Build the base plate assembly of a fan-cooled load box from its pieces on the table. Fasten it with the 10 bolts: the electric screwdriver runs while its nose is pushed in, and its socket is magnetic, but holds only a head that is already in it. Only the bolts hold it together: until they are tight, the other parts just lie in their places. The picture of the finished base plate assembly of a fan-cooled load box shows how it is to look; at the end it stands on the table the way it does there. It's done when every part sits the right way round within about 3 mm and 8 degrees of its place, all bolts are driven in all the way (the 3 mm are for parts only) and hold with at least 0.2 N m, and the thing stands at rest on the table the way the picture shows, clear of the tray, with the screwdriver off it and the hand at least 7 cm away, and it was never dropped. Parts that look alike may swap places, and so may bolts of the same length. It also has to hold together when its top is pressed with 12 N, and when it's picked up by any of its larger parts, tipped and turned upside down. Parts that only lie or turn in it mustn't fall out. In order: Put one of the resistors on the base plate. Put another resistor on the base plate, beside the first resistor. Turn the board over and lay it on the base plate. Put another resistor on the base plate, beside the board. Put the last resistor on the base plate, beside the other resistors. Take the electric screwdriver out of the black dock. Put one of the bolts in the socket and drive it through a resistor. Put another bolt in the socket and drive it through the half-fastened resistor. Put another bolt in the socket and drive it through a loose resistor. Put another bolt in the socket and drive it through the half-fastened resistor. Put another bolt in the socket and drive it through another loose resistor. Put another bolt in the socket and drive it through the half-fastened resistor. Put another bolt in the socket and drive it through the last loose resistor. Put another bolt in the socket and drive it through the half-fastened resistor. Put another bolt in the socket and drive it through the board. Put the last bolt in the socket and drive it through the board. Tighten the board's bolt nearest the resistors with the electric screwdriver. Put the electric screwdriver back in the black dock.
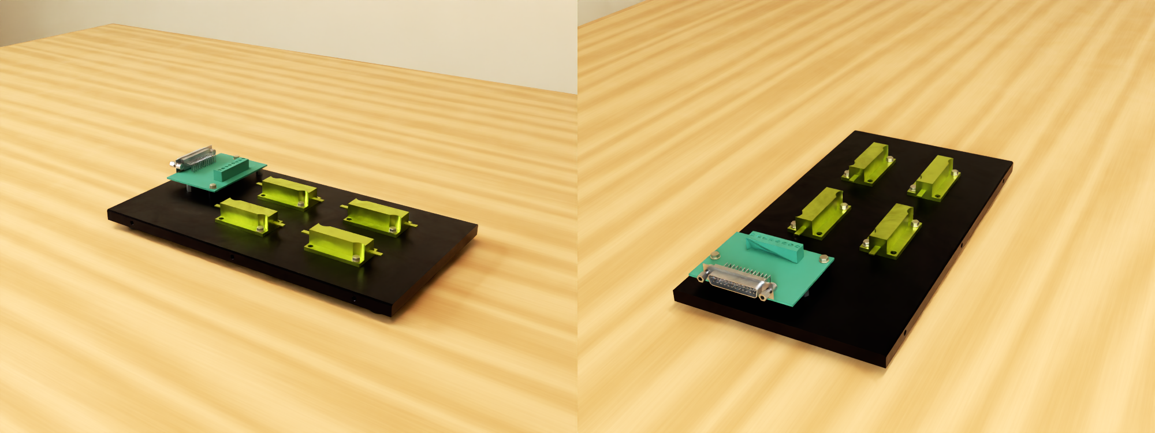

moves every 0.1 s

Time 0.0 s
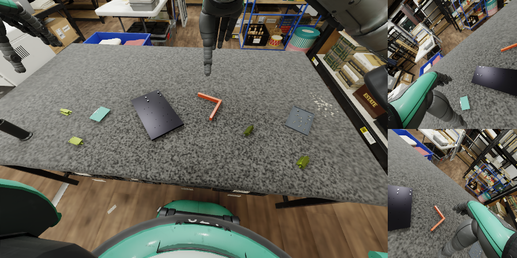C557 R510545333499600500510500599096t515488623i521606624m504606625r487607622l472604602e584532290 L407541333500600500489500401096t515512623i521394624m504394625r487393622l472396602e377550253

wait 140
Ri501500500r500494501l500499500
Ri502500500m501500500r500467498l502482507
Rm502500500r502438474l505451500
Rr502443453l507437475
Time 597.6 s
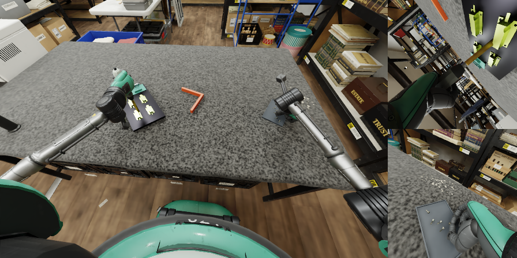C556 R603621352498595531600500507000t518540606i519553607m506545565r490542557l479541552e599578252 L420580367424508565435487425000t534436603i520461566m505462566r491466562l478468559e389570252

R500495501
hold
hold
Li501492492
hold
hold
Lr499493492l499491488
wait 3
Ll500491488
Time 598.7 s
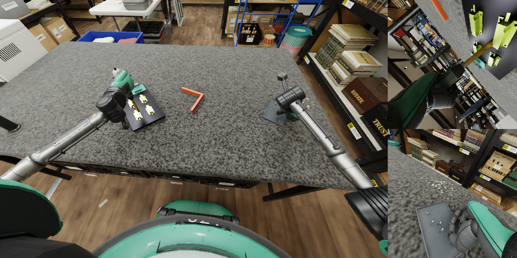C556 R603619352498595531600500508000t518540606i520553607m506545565r490542557l479541552e599578252 L420580367424508565435487425000t534436603i520461566m505462566r490466562l478468559e389570252

Rt500504498i500496498
R499498501500499500500m500500499r500501499 L500505499
R498495501501497501500l500501499 L501504499
R495490500502493501500t501504498 L501502499
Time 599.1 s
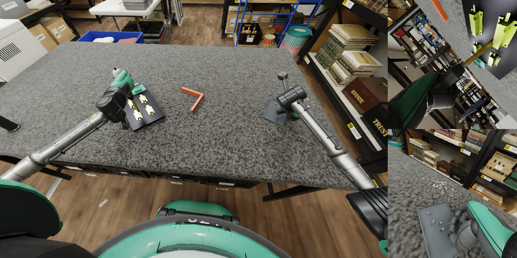C557 R602623349496595532599501510000t518540606i519553608m506545564r490543557l478542552e599582249 L419584363424508564435487425000t534436603i520461566m505462566r490466562l478468559e389574248

R492486499503487501500m500500499 L501499499i500492492
R489481499504480502500r500500499 L502493498
R486479498505474503500 L503486497
R482478498506470504500 L507477498500502501500
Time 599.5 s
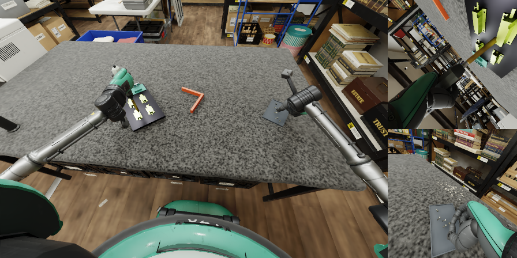C557 R597615348484593534592501539000t518540606i519553608m506545563r490543556l478542551e606580241 L420581362424506565435486425000t534436603i520461566m505462566r490466562l478468559e389574247

R480478498507467504500e525481477 L512470498500503500500
R479480499507466504500 L520466498500505500500
R480483500507466504500 L528465498500507499500
R480489500507466505500i501496497 L535466499499510499500i501492491
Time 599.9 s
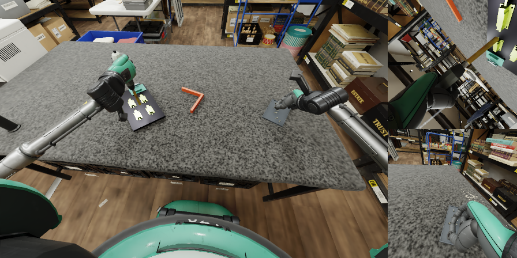C557 R587608348464589530565500576000t518540606i519553608m506545563r490543556l478542551e614573234 L429567362429506571429487430000t534436603i520461566m505462566r490466562l478468559e388571252

R480492501507466505500 L539468500499511499500
R480496500507466505500 L543469499500512500500
R481497500507466505500t500504498 L546471498500513500500
R481498500507467505500 L548474499500514499500
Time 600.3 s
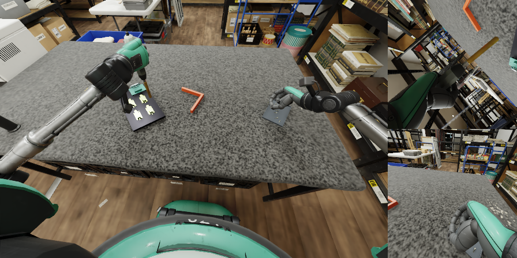C557 R578606348448584516523495597000t518540606i519553607m506545563r490543556l478542551e618567233 L447556362442506581419486443000t534436603i520461566m505462566r491466562l478468559e392572259

R482498501508470506500 L549475501500514499500
R479496500508475511500 L549476501500514499500i502492492
R478493499506481516500 L549476499499514500500
R475491498504490522500 L549478498499515500500
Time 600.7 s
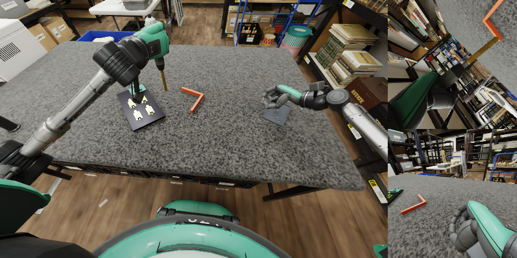C557 R569603347431573505493487599000t518540606i519553607m506545563r490543556l478542551e615571237 L468546362458506591410486460000t535436603i521461566m506462566r491466562l478468559e400573270

R474490499502498527500 L549481498500515499500
R473490499500503531500 L550485499500515499500
R472489500500506533500 L551488500500515499500
R471490500499507534500 L553490499499515499500i500492492
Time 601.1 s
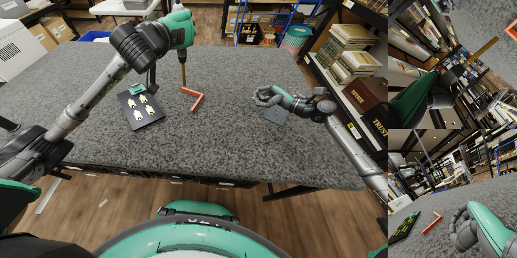C557 R557598347408538509504485599000t518540606i519553607m506545563r490543556l478542551e606581236 L489540362477506597403487478000t535436603i521461566m506462566r491466562l478468559e409572279

R469490499499507534500 L554493499499515499500
R469489498498507534500 L555494499500515500500
R469489499498506533500 L555495500500516500500
R467490500499504528500 L554495501499516499500
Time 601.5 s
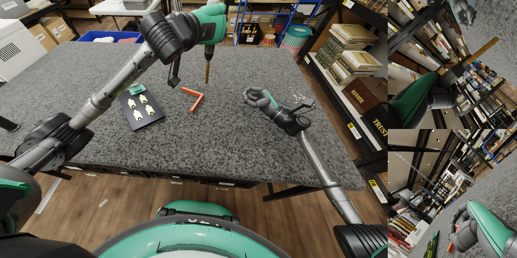C557 R545592347402493517518492598000t518541606i519553607m506545563r490543556l478542551e591594232 L512538362498506600401487499000t534436603i520461566m506462566r491466562l478468559e420570287

R464493501499502523500e464517499 L552497501499515499500r500493492
R466494501499498515500 L545502501499513499500
R471496502499496509500 L537508500500511500500
R479497502500496504500 L524513500500508500500
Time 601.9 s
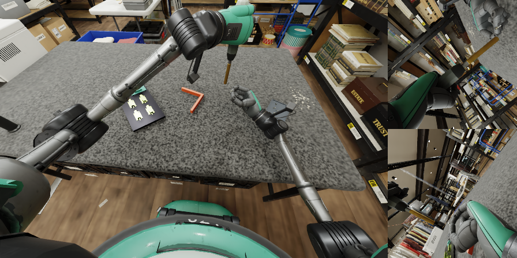C557 R532589348404475515516497599000t518541606i519553607m506545563r490543556l478542551e580599233 L530539362514506599402487515000t534436603i520461566m506462566r491466562l478468559e430568292

R484500502500496501500 L514515499499505500500
R491500500 L505514499
L501510499499501499500l499491488
R499500499500500500500 L499506500
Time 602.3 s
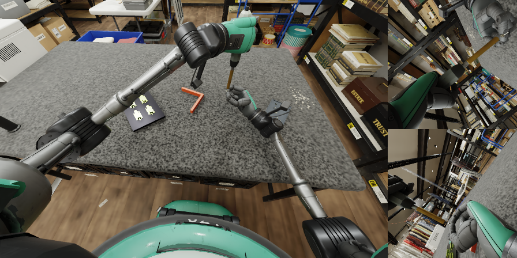C557 R529589348404475512513497599000t518541606i519553607m506545563r490543556l478542551e579599235 L532545362517506598402488518000t534436603i520461566m506462566r491466562l478468559e431570291

Li501492492
hold
hold
L500499499r499493492
hold
hold
hold
R500499500
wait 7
Ll500491488
hold
R500498498500504500500
